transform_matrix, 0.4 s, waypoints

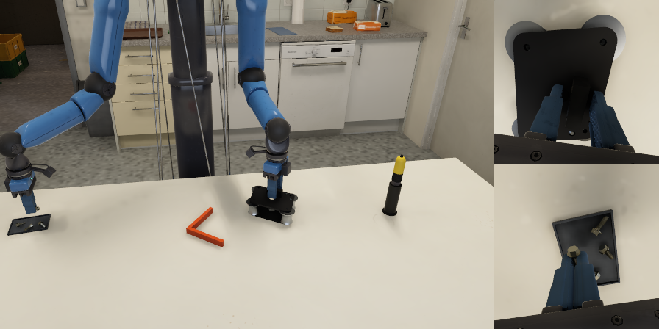R 345 -532 52, 0 -1 -100, 100 9 0, 5. L 385 245 67, 0 0 -100, -80 60 0, 34. Base. Camera 1479 -25 802, -86 14 -49, 16 99 1
right matrix: -0.091 0.996 0.000 0.345 0.996 0.091 -0.007 -0.532 -0.007 0.000 -1.000 0.052; gripper: 0.005
left matrix: -0.598 -0.802 -0.001 0.385 -0.802 0.598 -0.002 0.245 0.002 -0.001 -1.000 0.067; gripper: 0.034
base: 0.000 0.000 0.000

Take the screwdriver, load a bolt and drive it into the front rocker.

right matrix: -0.091 0.996 0.000 0.345 0.996 0.091 -0.006 -0.532 -0.006 0.000 -1.000 0.056; gripper: 0.000
left matrix: -0.601 -0.799 0.001 0.385 -0.799 0.601 -0.002 0.253 0.001 -0.002 -1.000 0.115
